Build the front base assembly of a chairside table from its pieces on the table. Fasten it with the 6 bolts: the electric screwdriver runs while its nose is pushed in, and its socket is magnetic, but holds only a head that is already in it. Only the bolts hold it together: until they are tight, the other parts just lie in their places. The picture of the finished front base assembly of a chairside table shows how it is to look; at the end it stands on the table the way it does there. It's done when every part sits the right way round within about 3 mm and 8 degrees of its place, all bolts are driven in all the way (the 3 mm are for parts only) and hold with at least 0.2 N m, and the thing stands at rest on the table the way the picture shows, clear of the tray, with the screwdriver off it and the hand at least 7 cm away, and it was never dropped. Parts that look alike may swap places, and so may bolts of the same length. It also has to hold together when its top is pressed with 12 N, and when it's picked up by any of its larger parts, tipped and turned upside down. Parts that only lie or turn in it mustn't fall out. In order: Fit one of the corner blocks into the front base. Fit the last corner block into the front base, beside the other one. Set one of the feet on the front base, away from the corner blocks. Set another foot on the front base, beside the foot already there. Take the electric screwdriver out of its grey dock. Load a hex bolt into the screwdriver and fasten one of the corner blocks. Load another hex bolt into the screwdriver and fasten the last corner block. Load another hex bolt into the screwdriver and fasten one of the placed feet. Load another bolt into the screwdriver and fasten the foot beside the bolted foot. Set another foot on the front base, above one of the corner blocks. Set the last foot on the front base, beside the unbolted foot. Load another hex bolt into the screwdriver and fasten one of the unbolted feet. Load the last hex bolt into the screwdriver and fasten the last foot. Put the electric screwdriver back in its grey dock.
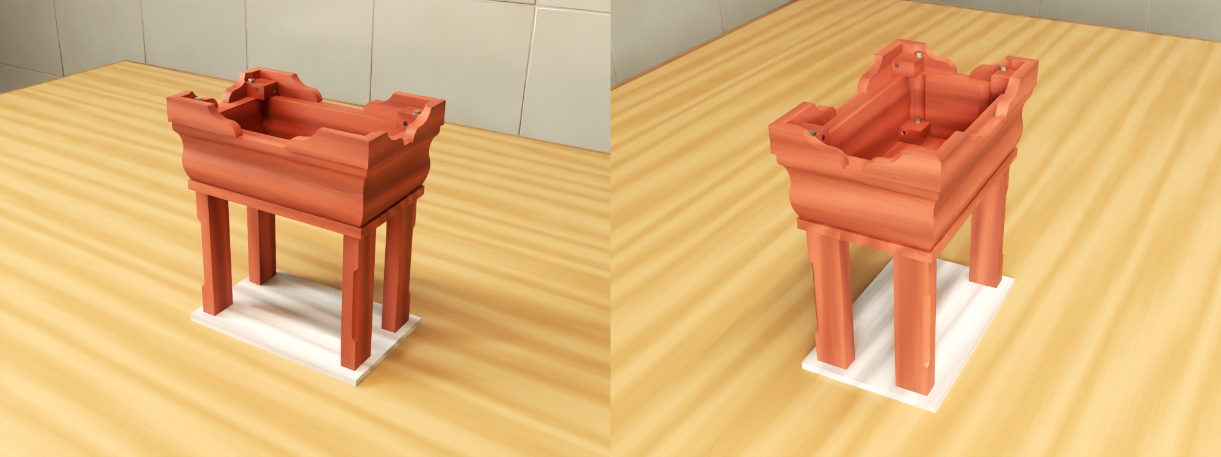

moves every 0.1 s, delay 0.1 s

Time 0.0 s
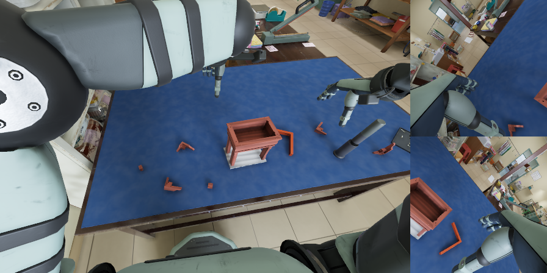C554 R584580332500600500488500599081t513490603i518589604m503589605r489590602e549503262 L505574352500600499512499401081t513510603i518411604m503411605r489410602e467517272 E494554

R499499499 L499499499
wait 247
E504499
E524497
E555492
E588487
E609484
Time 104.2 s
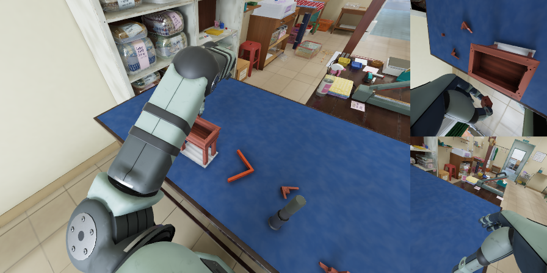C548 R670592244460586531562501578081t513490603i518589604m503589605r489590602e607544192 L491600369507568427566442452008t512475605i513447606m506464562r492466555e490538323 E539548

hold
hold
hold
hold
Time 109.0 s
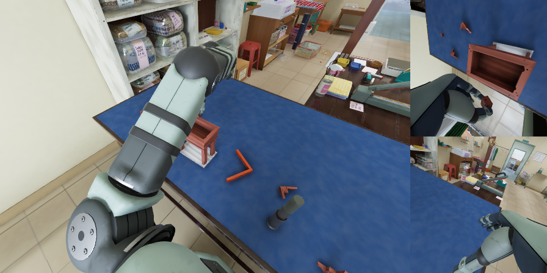C548 R671591244460586531562500578081t513490603i518589604m503589605r489590602e610544191 L492600369507568427566442452008t512475605i513447606m506464562r492466555e493538322 E539548

L497509500
L497515501
L497521502
L496528502
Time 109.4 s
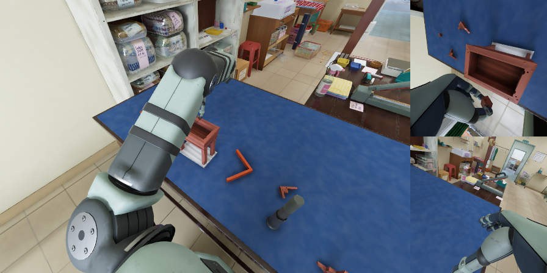C548 R671591244460586531562500578081t513490603i518589604m503589605r489590602e610544191 L491605370507568427566442452008t512475605i513447606m506464562r492466555e492539323 E539548

L496534502
L498536500
L500535498
L500528497
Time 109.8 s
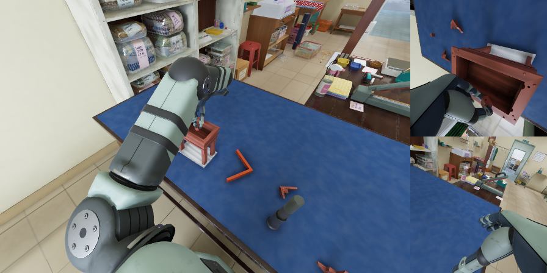C548 R671591244460586531562500578081t513490603i518589604m503589605r489590602e610544191 L491620370507568427566442452008t512475605i513447606m506464562r492466555e489545328 E539548

L500519497
L500510497
hold
hold
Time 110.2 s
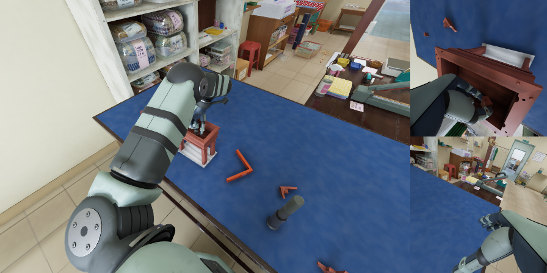C548 R671591244460586531562500578081t513490603i518589604m503589605r489590602e610544191 L491627369507568427566442452008t512475605i513447606m506464562r492466555e487548331 E539548

hold
hold
hold
hold
hold
hold
hold
L498500500
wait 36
L499501498500501500500
L500504495500501501500
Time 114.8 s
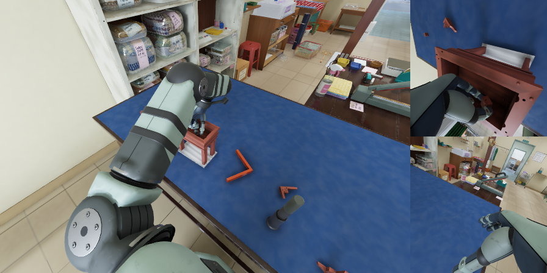C548 R671591244460586531562500578081t513490603i518589604m503589605r489590602e610544191 L491627369507568427566442452008t512475605i513447606m506464562r492466555e487548331 E539548

L502506493
L502507493500501501500
L501507494
L501507494
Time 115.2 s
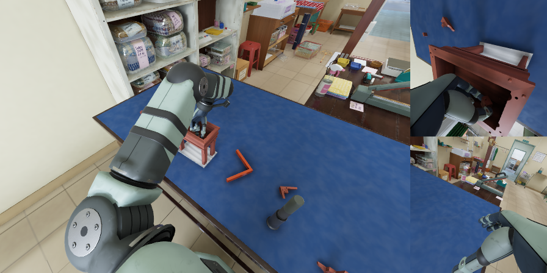C548 R671591244460586531562500578081t513490603i518589604m503589605r489590602e610544191 L492629367505568427566443451008t512475605i513447606m506464562r492466555e488548331 E539548

L501505495500500501500
L501504496
L500504496
L500504496
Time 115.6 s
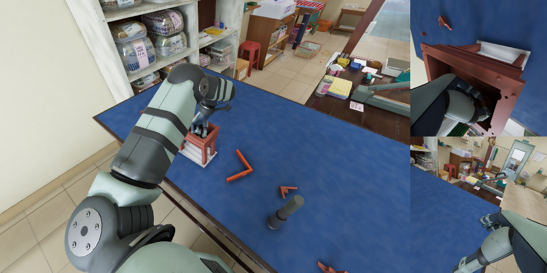C548 R671591244460586531562500578081t513490603i518589604m503589605r489590602e610544191 L493632365504568427567444451008t512475605i513447606m506464562r492466555e488549331 E539548

L500503497
L499502498
L499501498
L499501499
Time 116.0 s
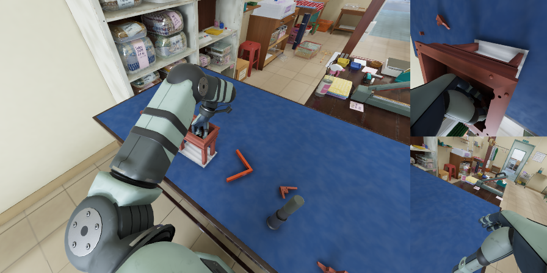C548 R671591244460586531562500578081t513490603i518589604m503589605r489590602e610544191 L494633364504568427567444451008t512475605i513447606m506464562r492466555e488549331 E539548

hold
hold
hold
Le502498498
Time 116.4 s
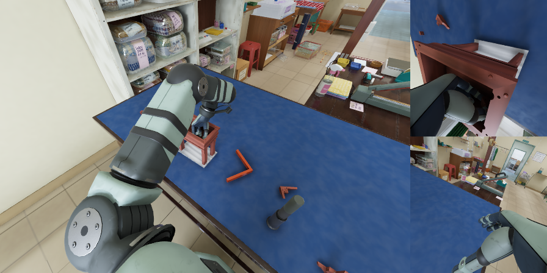C548 R671591244460586531562500578081t513490603i518589604m503589605r489590602e610544191 L494634364504568427567444451007t512475605i513447606m506464562r492466555e488549331 E539548

hold
hold
hold
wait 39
L499500499499500498500
